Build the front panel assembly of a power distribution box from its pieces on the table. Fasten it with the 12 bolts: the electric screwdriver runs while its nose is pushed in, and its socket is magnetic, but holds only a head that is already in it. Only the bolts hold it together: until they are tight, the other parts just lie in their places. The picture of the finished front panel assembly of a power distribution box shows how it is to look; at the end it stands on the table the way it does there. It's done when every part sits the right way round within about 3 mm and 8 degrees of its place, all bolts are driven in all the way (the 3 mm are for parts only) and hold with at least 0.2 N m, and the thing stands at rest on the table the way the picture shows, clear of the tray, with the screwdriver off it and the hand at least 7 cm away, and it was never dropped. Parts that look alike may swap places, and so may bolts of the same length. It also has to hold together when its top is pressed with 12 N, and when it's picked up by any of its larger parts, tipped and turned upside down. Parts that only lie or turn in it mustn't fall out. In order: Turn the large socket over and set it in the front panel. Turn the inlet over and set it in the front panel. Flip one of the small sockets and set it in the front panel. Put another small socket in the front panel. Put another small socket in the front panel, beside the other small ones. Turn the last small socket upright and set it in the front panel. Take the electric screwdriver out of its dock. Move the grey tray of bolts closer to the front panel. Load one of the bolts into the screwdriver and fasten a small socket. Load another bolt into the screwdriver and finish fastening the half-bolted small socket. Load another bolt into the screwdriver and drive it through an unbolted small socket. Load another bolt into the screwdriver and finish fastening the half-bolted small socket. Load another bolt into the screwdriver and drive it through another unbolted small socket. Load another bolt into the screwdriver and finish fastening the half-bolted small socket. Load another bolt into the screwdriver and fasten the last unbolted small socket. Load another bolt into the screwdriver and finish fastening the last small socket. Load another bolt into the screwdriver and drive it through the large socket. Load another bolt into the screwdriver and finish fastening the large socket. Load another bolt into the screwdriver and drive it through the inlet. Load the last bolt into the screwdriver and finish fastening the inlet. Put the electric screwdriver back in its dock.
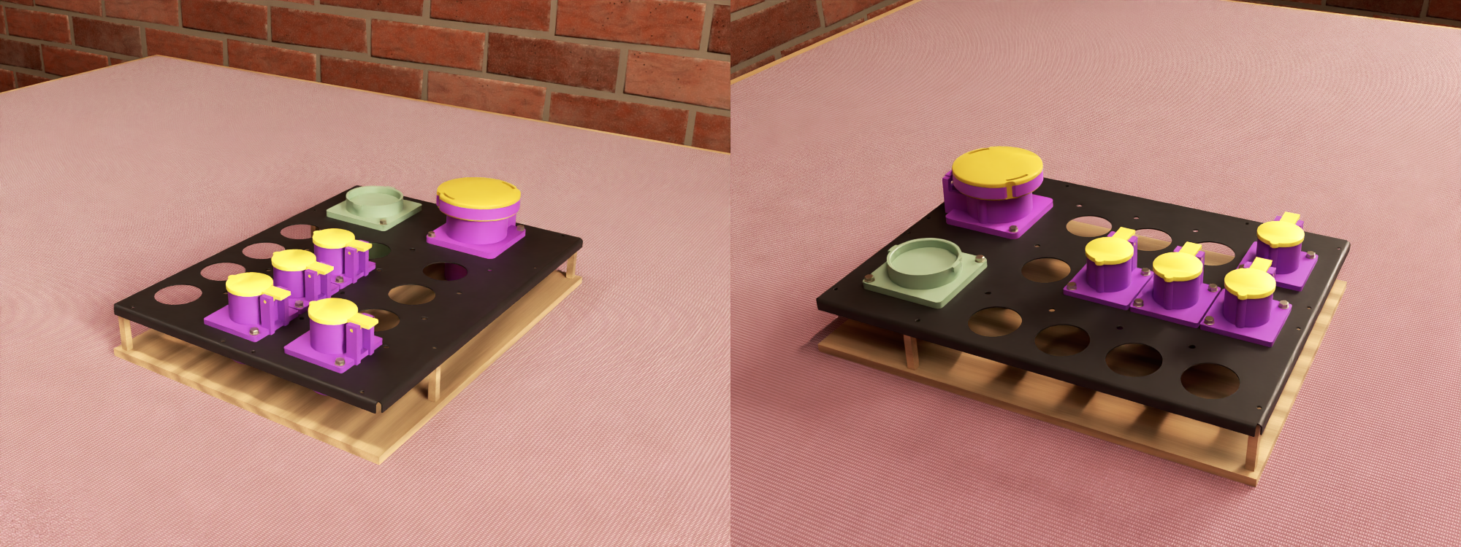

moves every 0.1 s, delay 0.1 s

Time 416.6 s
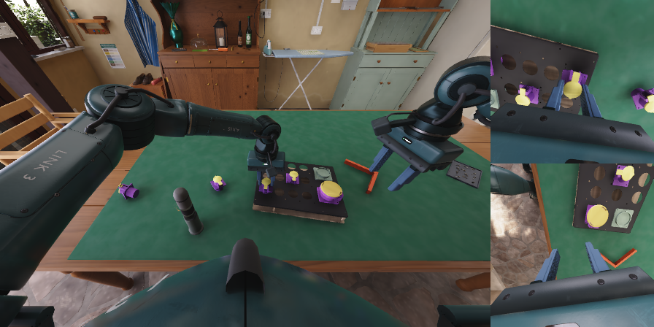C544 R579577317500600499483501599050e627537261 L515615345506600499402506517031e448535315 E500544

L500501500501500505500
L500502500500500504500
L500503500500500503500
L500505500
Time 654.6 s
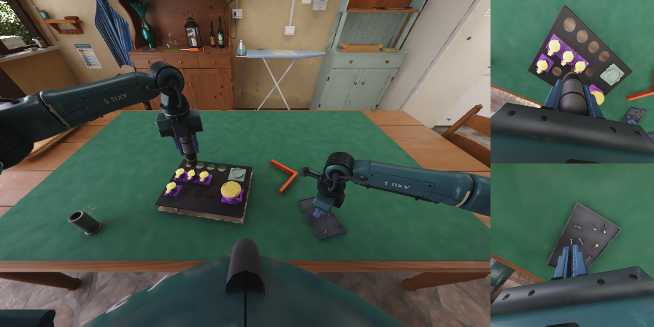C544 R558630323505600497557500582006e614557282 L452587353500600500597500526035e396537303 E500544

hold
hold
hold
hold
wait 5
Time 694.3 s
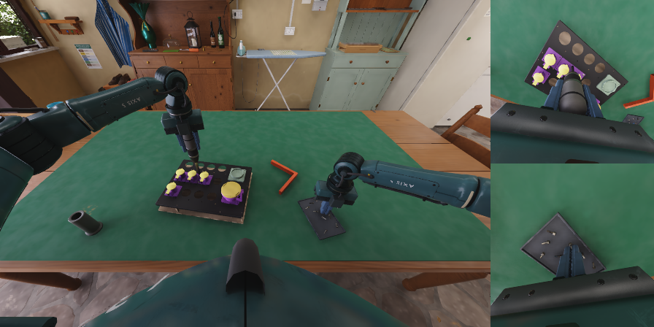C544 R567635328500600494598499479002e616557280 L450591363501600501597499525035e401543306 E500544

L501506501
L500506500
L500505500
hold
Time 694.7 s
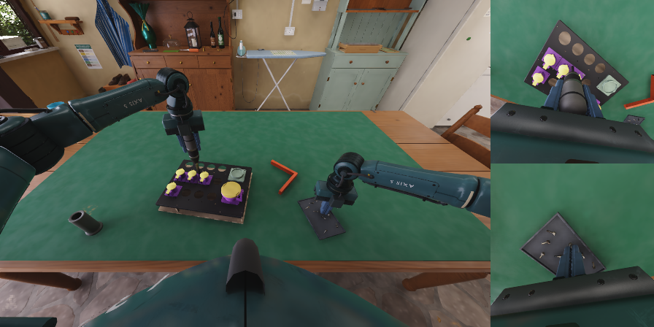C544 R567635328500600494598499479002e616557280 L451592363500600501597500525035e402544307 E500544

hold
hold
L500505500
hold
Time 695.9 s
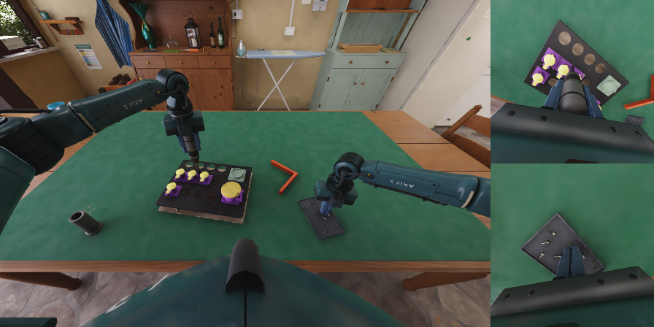C544 R567635328500600494598499479002e616557280 L451592363500600500597500525035e402544307 E500544

L500505500
hold
L500506500
hold
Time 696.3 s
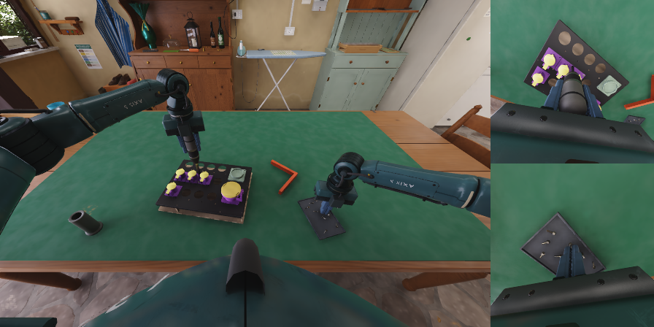C544 R567635328500600494598499479002e616557280 L451593363500600500597500525035e402544307 E500544

L500505501
L500505501
hold
hold
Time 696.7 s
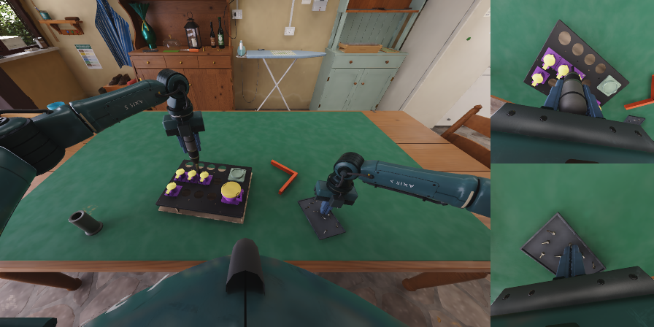C544 R567635328500600494598499479002e616557280 L451593363500600500597500525035e402544307 E500544

hold
L500505500
hold
hold
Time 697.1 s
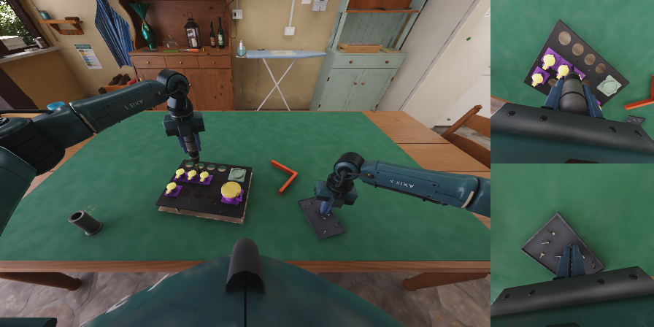C544 R567635328500600494598499479002e616557280 L451593363500600500597500525035e402544307 E500544

hold
hold
hold
hold
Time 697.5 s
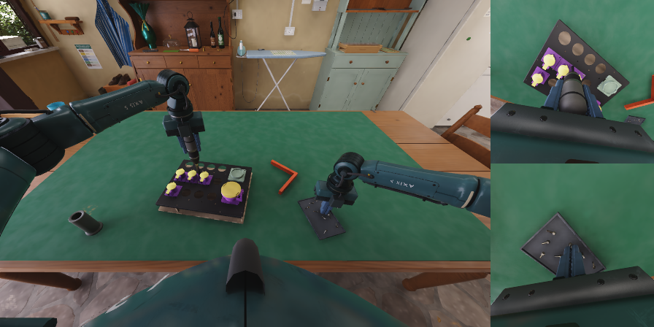C544 R567635328500600494598499479002e616557280 L451593363500600500597500525035e402544307 E500544

hold
hold
hold
hold
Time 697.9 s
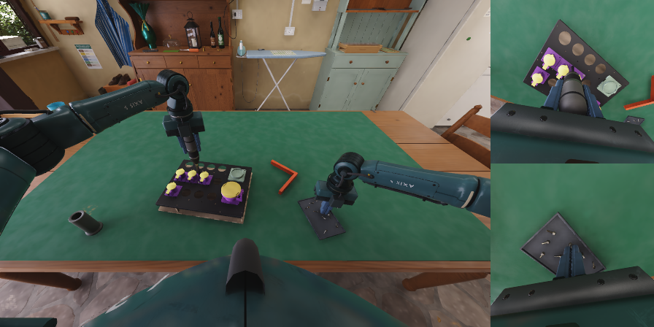C544 R567635328500600494598499479002e616557280 L451593363500600500597500526035e402544306 E500544

hold
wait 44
R500499500
R500497500 L499503500
R499495500500499500500 L499500500
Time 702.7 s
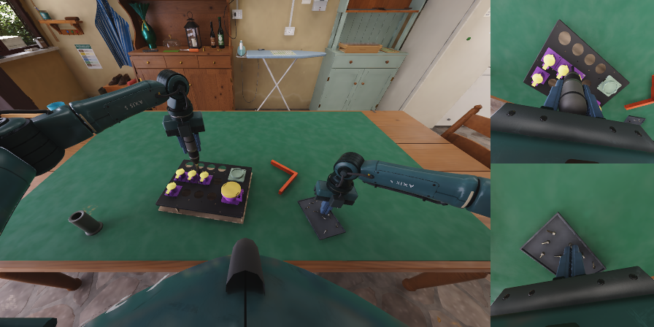C544 R567635328500600494598499479002e616557279 L451593363500600500597500525035e402544306 E500544

R498493499500496501500 L500497500
R497492499499492503500 L500493500
R495491498499488505500 L501485500
R492491497500484507500 L503476499
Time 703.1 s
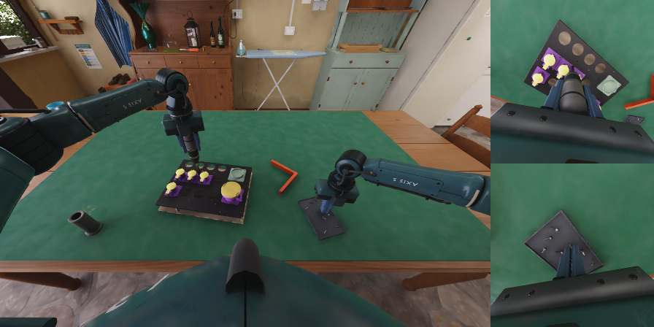C544 R566632327498600494599502487002e617556278 L450591363500600500597499525035e402543306 E500544

R489492495501480510500 L507472495501501499500
R487494495501477511500 L513472490501501498500
R487496495501475512500 L519473485501502496500
R487496495502475512500 L527476480501503495500
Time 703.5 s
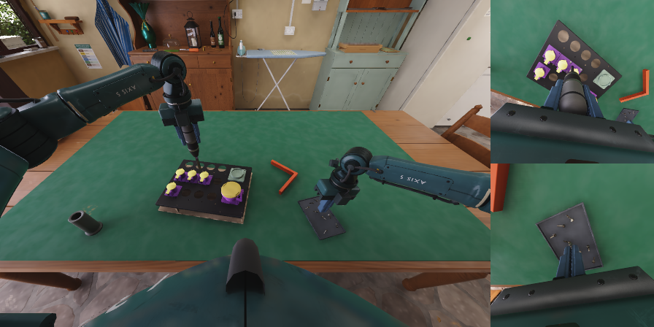C544 R561629326486599492597516518002e618555277 L454580360503600502597497524035e402538306 E500544

R488496496504475513500 L534482476501503494500
R487495496505475513500 L540486472502503493500
R487495495505475513500 L542491470502503493500
R487495495506476513500 L543493469502504493500
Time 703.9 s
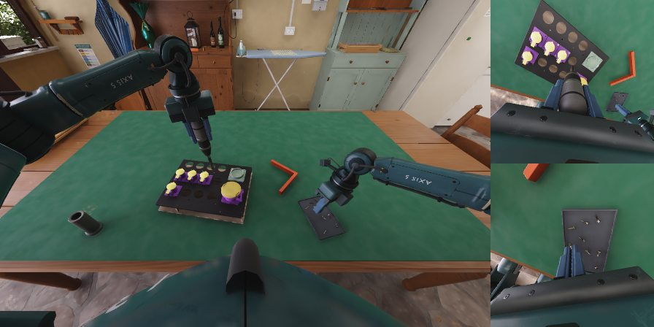C544 R556627324471595489580530552002e619556275 L469573349512599504597488520035e403538307 E500544

R488495495508476513500 L543495469502504493500
R488495494509476514500 L544497468502504493500
R488495494509476514500 L544500466502504493500
R488495495510477514500 L544502467503504492500
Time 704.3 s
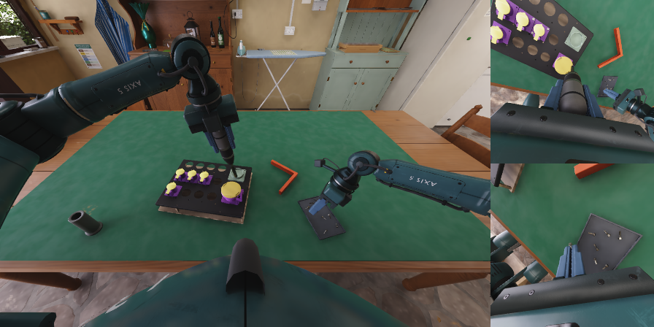C544 R550625322457589487550536579002e620557272 L487572336522597506597478513035e408539309 E500544

R487495496511478514500 L544502468503504492500
R487494495512479514500e501501497 L543503469503503493500
R487494495512479514500 L541506470503503494500
R488494495513479514500 L537509472502503494500
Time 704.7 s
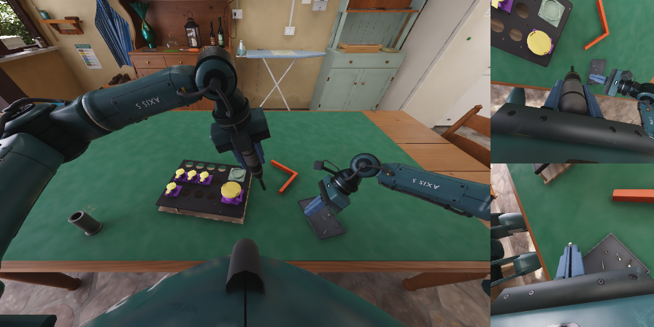C544 R545623320444582485515528595002e620558271 L506574322532594509594467508035e417542313 E500544

R488495495513480514500 L532512477502503494500
R489495495513483513500 L526513483501502496500
R490496496511486511500 L519512489501501497500
R492496497509489509500 L512508495501501498500
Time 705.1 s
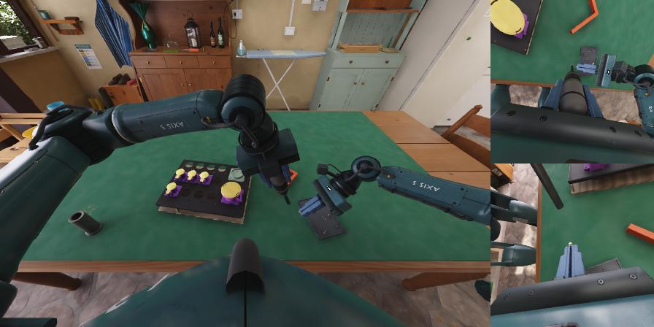C544 R540620318433573483485509598002e620561269 L519579313538592510592461503035e425545314 E500544

R494497499506493506500 L506506499
R497498499504496503500 L502504501
hold
R500500500500499501500 L500499500
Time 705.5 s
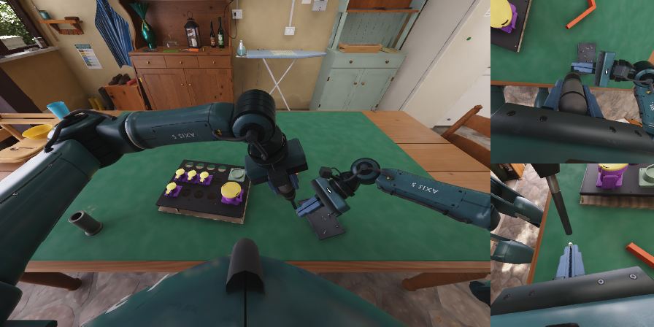C544 R538619318430569482475500597002e620562269 L521582313540591511592460502035e426547314 E500544

hold
R500500500500500500500
hold
hold
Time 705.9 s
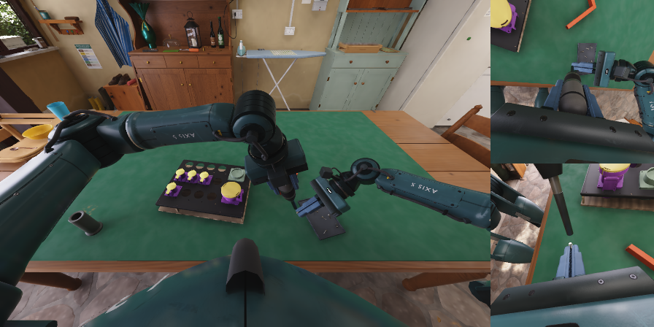C544 R538619318429569482475500597002e620562269 L521582313540591511592460502035e426546314 E500544

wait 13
L501502499
L503506497
L505508497
L505507498
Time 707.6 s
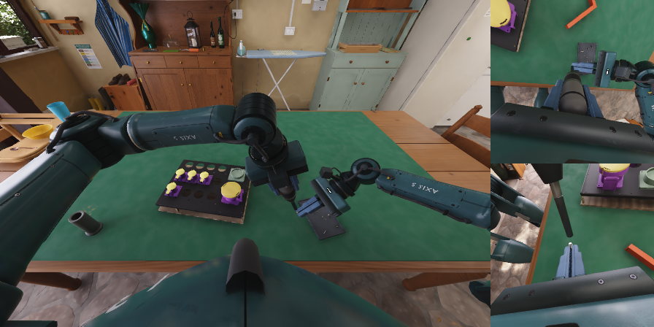C544 R538619318430569482475500597002e620562269 L522584312540591510592460502035e427548314 E500544

L503505500
R500499500 L502503500
L502502500
L501501500
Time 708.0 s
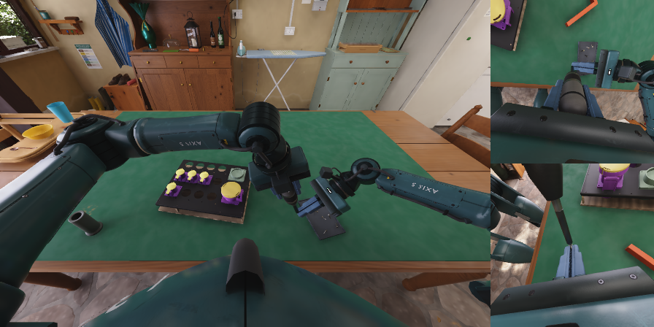C544 R538619318430569482475500597002e620562269 L523586312540591511592460502035e428549314 E500544

hold
L499500500
L499501500
L498501499
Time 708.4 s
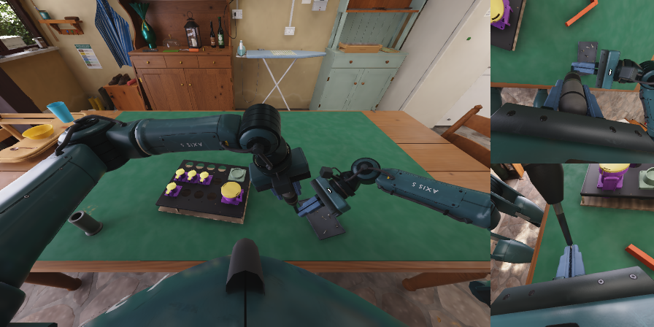C544 R538619318430569482475500597002e620562269 L523587312540591511592460502035e428549314 E500544

hold
L498500499
L499500500
L500500500499499501500
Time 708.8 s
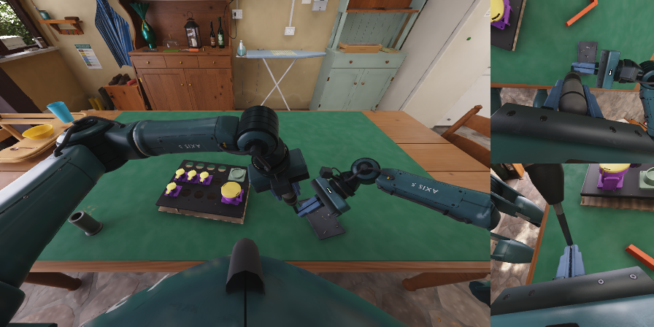C544 R538619318430569482475500597002e620562269 L523587312540591511591459502035e427549314 E500544

L499500500497493498500
L496500499495487495500
L495501499494484494500
L495501498493483494500
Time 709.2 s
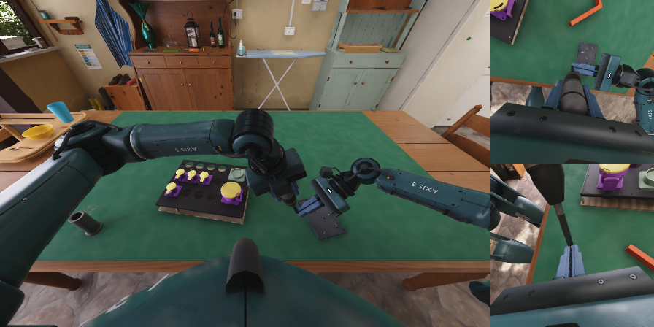C544 R538619318429569482475500597002e620562269 L522587312544589512587454519035e424552313 E500544

L496501498492483494500
L496500499492484494500
L497500500492484496500
L499499500491483497500
